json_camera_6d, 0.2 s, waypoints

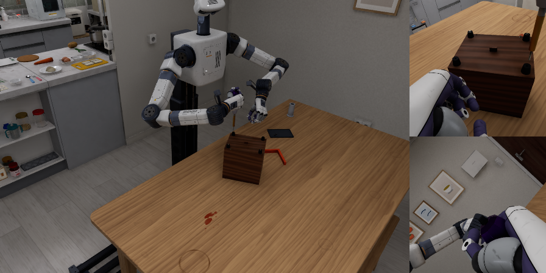R 147 -227 1622, -1 -57 82, 99 -9 -5, 0, tips 35 64 102, 20 37 68, 5 36 68, -9 32 64, -21 30 62. L 245 -78 1760, -50 80 33, -28 -52 81, 4, tips 18 -33 107, 18 -61 108, 6 -43 74, -10 -40 66, -21 -39 60. Base. Camera 1065, 2 -85 -53
{"right": {"position": [0.147, -0.227, 1.622], "rotation": [-0.100, -0.818, -0.566, 0.995, -0.089, -0.047], "gripper": 0.000, "thumb": [0.035, 0.064, 0.102], "index": [0.020, 0.037, 0.068], "middle": [0.005, 0.036, 0.068], "ring": [-0.009, 0.032, 0.064], "little": [-0.021, 0.030, 0.062]}, "left": {"position": [0.245, -0.078, 1.760], "rotation": [-0.819, -0.312, -0.482, -0.280, -0.516, 0.810], "gripper": 0.004, "thumb": [0.018, -0.033, 0.107], "index": [0.018, -0.061, 0.108], "middle": [0.006, -0.043, 0.074], "ring": [-0.010, -0.040, 0.066], "little": [-0.021, -0.039, 0.060]}, "base": [0.000, 0.000, 0.000]}

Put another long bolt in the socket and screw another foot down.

{"right": {"position": [0.147, -0.224, 1.625], "rotation": [-0.102, -0.822, -0.560, 0.995, -0.092, -0.046], "gripper": 0.000, "thumb": [0.034, 0.066, 0.102], "index": [0.021, 0.047, 0.056], "middle": [0.006, 0.046, 0.058], "ring": [-0.011, 0.043, 0.051], "little": [-0.022, 0.039, 0.047]}, "left": {"position": [0.245, -0.078, 1.761], "rotation": [-0.819, -0.312, -0.482, -0.280, -0.516, 0.810], "gripper": 0.004, "thumb": [0.018, -0.033, 0.107], "index": [0.018, -0.061, 0.108], "middle": [0.006, -0.043, 0.075], "ring": [-0.010, -0.040, 0.066], "little": [-0.021, -0.039, 0.060]}, "base": [0.000, 0.000, 0.000]}
